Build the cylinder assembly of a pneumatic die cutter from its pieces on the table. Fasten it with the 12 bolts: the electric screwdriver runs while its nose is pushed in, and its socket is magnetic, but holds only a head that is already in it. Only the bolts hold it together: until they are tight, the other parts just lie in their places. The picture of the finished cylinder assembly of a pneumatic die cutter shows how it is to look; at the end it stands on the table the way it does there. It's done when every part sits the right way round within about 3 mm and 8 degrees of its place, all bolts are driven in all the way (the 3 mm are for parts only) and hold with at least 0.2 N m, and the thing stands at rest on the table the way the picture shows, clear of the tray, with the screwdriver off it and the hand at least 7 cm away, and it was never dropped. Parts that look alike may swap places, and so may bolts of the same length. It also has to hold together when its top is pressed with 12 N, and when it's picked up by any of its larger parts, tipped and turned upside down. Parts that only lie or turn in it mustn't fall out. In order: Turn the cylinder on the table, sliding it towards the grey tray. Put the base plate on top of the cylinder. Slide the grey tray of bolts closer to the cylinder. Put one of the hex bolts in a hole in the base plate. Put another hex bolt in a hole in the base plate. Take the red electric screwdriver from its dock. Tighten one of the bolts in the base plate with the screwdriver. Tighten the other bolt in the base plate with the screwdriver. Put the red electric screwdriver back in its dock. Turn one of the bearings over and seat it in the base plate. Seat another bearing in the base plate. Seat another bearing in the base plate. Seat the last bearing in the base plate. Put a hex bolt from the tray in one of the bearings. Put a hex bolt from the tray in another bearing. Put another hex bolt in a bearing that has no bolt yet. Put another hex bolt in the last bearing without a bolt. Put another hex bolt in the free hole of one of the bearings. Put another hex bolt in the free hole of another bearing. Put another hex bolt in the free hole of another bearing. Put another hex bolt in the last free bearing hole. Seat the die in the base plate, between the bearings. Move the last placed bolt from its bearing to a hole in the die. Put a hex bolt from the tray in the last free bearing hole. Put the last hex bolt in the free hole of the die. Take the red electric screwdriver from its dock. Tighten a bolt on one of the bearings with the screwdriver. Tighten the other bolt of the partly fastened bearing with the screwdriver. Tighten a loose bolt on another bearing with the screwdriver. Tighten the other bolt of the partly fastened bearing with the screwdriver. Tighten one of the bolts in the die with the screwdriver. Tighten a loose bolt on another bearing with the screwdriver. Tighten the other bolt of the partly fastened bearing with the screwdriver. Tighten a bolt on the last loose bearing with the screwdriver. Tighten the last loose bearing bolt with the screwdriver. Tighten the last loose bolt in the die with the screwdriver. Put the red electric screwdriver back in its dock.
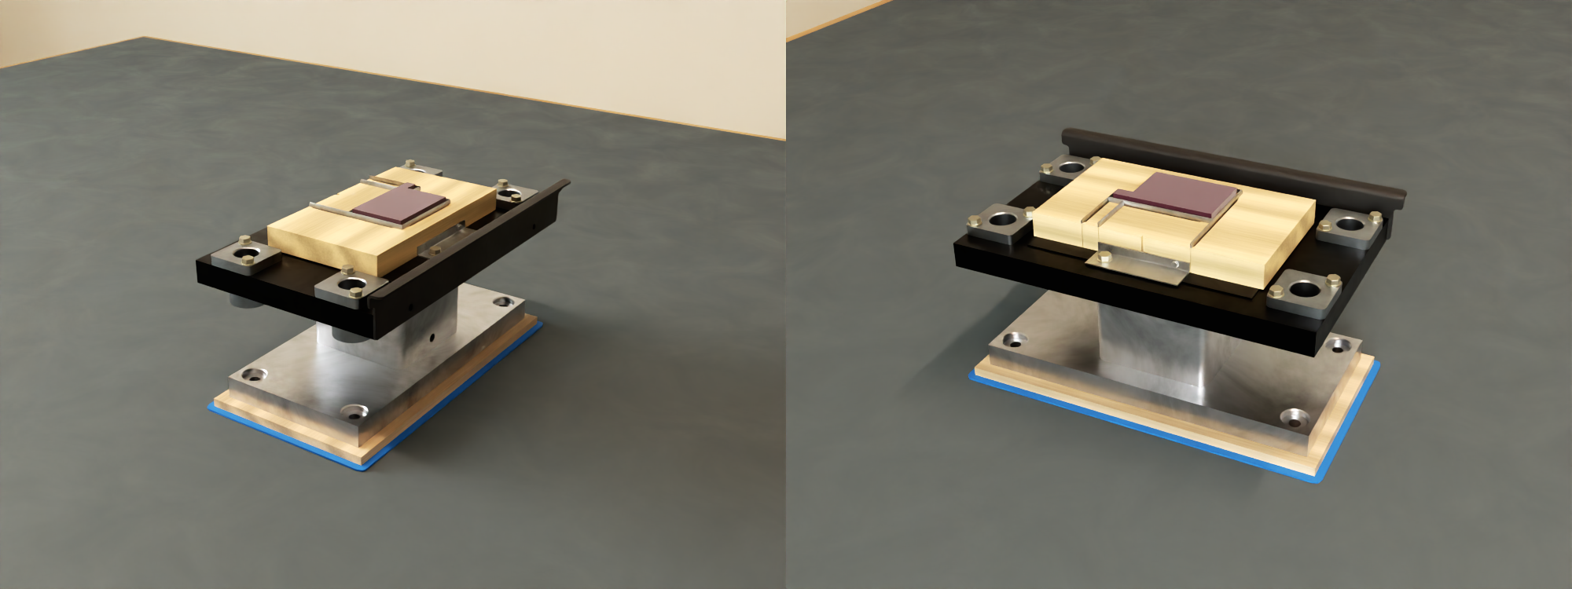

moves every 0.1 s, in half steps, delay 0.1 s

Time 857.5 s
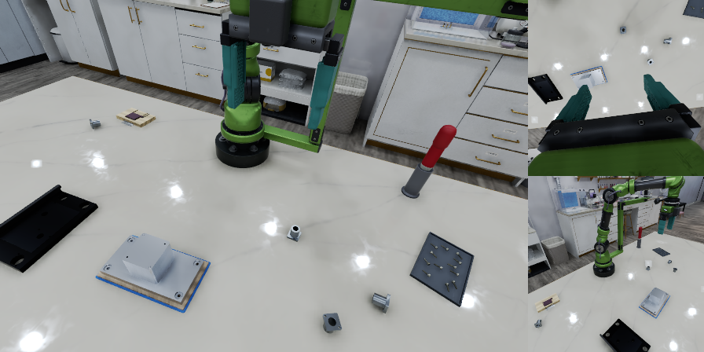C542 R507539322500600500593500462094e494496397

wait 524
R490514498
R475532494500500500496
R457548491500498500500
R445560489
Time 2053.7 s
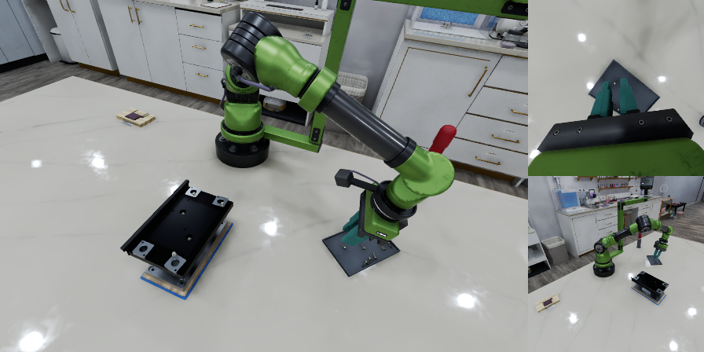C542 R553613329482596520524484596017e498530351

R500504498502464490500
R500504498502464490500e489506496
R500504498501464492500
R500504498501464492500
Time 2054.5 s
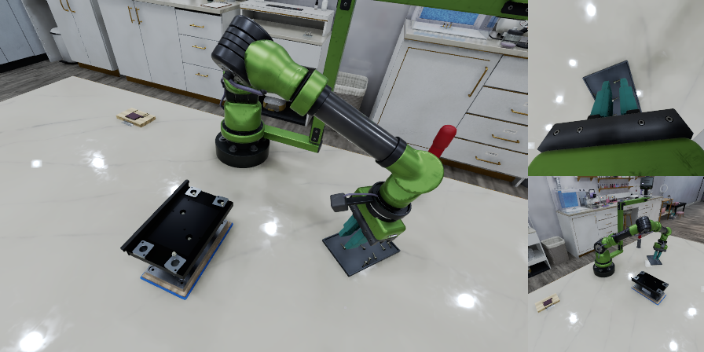C542 R553615329486598514467482593017e495531350

R502504498501464492500
R502504500501462492500e489508494
R502504498501462492500
R502504498501464494500
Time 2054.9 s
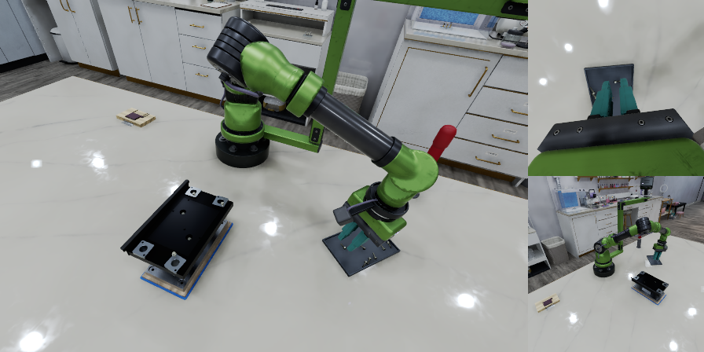C542 R553616328488599512445483582017e493531350

R500506498499464494500
R500506500499464494500
R500504500501464494500
R500504498501464494500
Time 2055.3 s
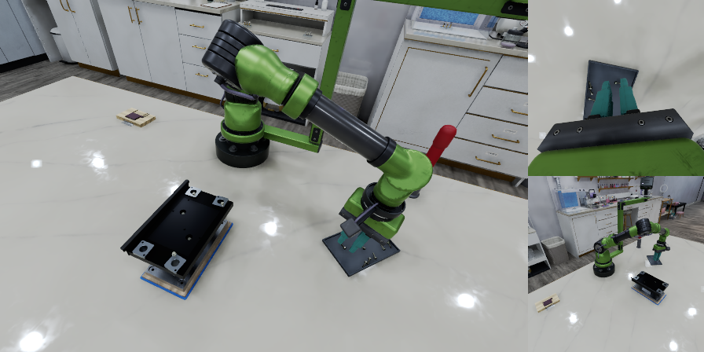C542 R553617328490599509421487560017e492532349

R500504498499474496500
hold
R500498500500498500500
hold
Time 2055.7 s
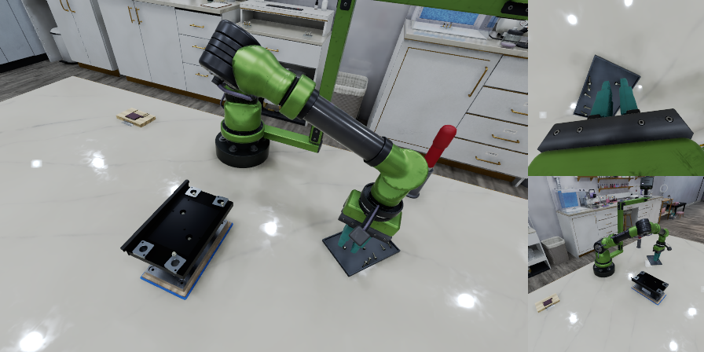C542 R554618328492599507411489544017e491532349

hold
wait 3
R500502500500492498500
R500504500501478496500
R500504498499466496500e490508496
